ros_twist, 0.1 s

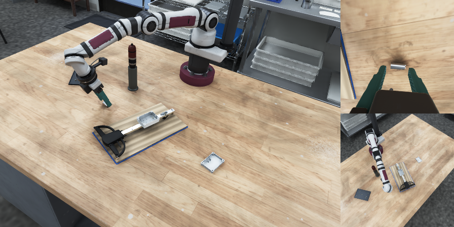R 432 -212 791, -37 10 -93, -26 -97 0, 44. Camera 1030 378 1448, -68 -33 -66, -50 86 8

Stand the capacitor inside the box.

twist: {linear: {x: 0.002, y: -0.003, z: -0.024}, angular: {x: 0.00, y: 0.00, z: 0.00}}
gripper: {position: 0.044}
